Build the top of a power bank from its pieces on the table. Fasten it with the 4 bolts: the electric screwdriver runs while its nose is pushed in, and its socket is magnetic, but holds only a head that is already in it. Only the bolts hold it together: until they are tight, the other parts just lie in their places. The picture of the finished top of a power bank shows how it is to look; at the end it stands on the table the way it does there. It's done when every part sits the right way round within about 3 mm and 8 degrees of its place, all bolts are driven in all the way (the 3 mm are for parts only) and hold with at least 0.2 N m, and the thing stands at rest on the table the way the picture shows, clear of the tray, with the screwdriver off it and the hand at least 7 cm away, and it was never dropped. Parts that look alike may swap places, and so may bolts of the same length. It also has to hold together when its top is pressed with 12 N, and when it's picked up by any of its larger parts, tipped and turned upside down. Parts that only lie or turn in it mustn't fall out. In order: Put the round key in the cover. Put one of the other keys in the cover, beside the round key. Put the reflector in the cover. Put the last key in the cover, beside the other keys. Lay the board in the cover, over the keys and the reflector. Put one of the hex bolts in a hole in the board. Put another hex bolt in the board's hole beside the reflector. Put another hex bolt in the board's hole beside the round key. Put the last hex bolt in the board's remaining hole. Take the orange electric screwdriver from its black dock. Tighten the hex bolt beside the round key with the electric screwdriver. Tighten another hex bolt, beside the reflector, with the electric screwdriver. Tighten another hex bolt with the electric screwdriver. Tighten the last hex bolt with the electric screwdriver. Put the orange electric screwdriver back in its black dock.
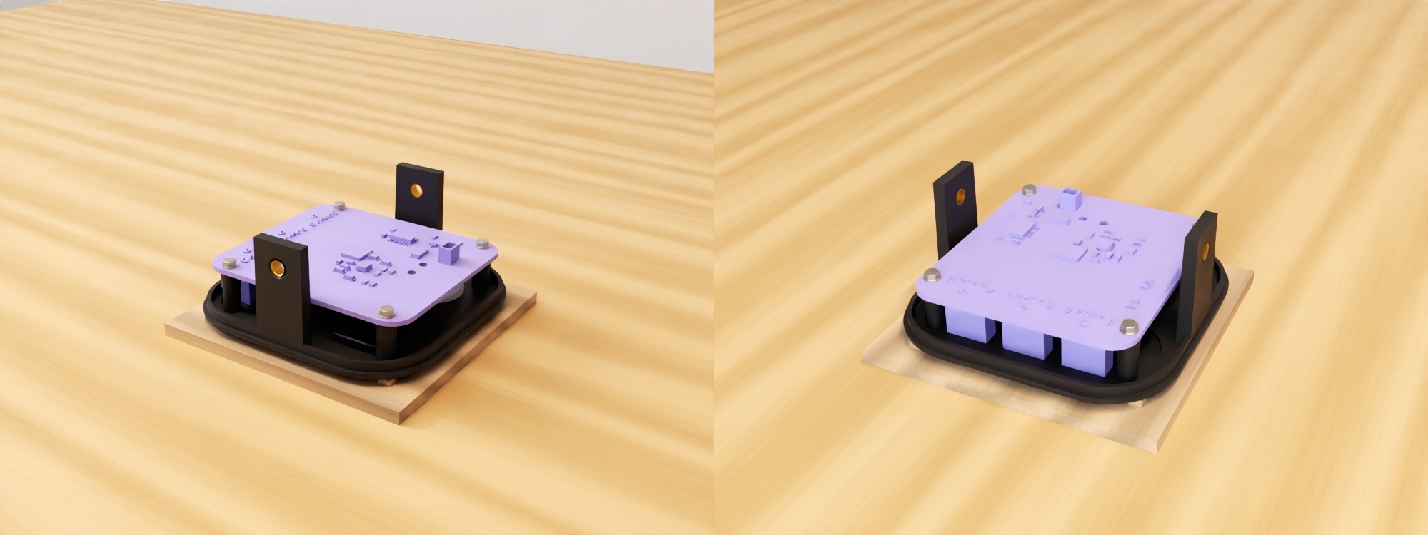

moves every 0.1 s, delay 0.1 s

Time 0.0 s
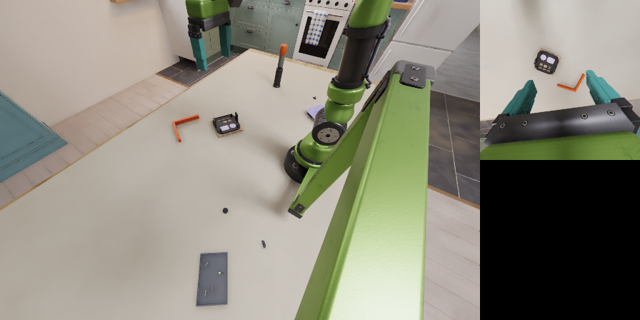C554 R487552379500600500445500416094e559504350

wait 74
R500502498
R500505494
R501511487500500500460
R501519477500500500460
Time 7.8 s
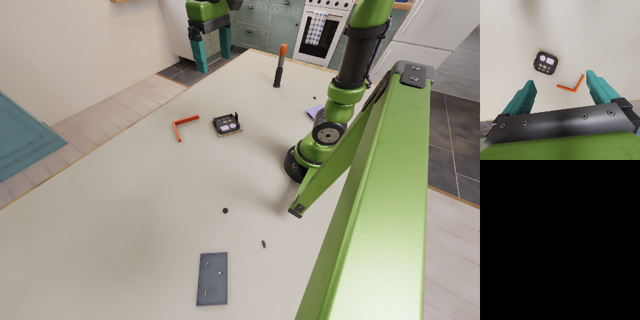C554 R488554377500600500445500416094e559504349

R502526468500500500460
R502530461500501500460
R503531457500501500460
R503532457500501500467
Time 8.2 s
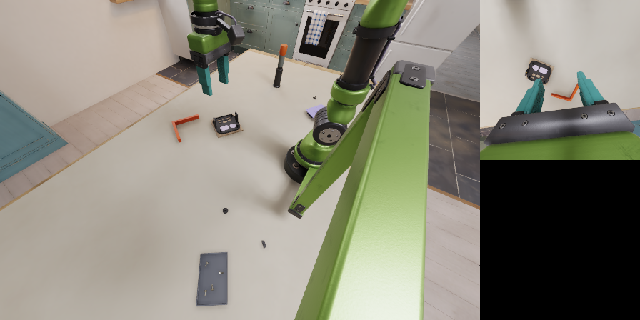C554 R489567361500600500444500417049e565503346

R502532458500501500500
R502532459
R502532459499501500500
R503532459499502500500
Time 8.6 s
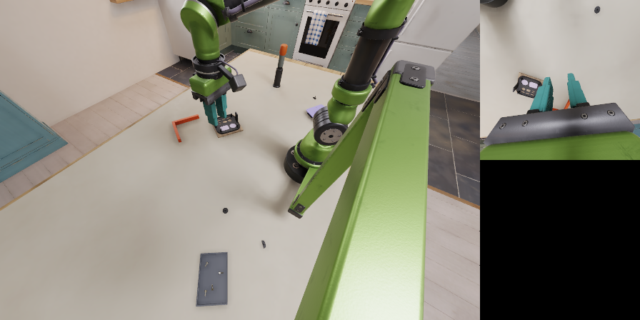C554 R490579345501600500444501417030e565503345

R503532459
R502533458500501500500
R502533458500501500500
R502533459
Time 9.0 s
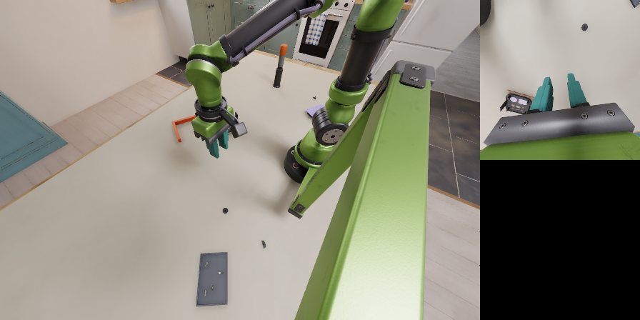C554 R491593327501600500442501419030e560503344

R501532461499501501500
R502533464499502501500
R503532468
R502529473
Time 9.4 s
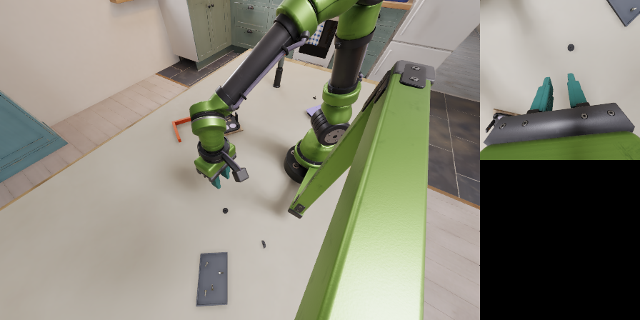C554 R492608311500600500440500420030e550505341

R501525477500500500500
R501521483
R501516489
R500511494
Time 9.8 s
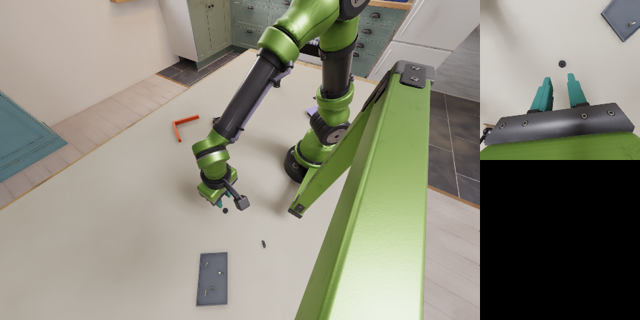C554 R493618302501600500440501420030e540509337

R499507497
hold
hold
hold
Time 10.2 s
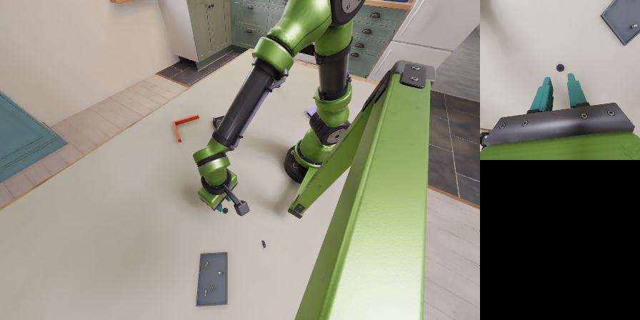C554 R493621301500600500440500420030e538511336

R500500500
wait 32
R500500500500500500496
R500504499
R500509499
R500516499
R500521499
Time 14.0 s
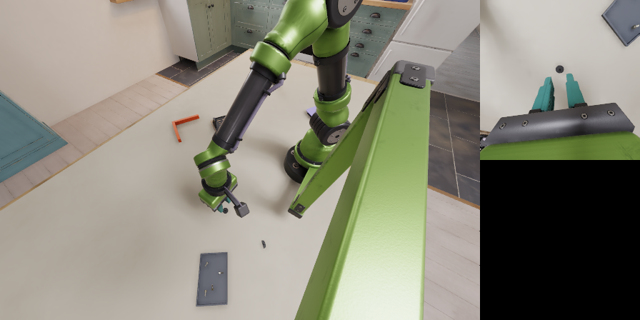C554 R493624300500600500440500420026e535512335

R500521499
R500517500
R500511500
R500507500
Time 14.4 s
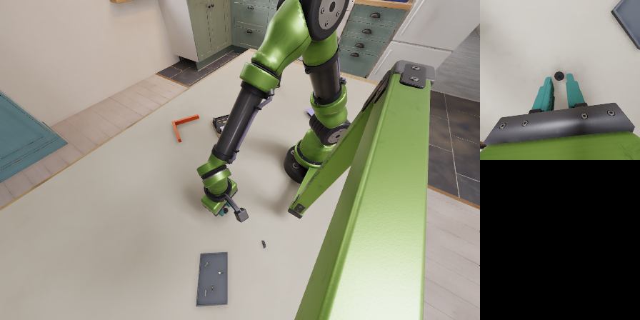C554 R493631300501600500440500420026e531514333

R500504500
R500502500
hold
hold
hold
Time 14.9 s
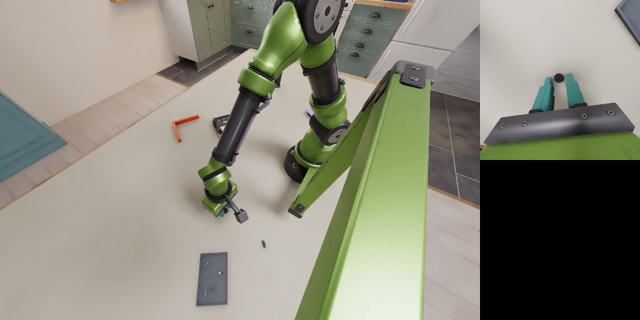C554 R493633300500600500440500420026e530515333

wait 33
R500500500500500500474
hold
hold
hold
hold
hold
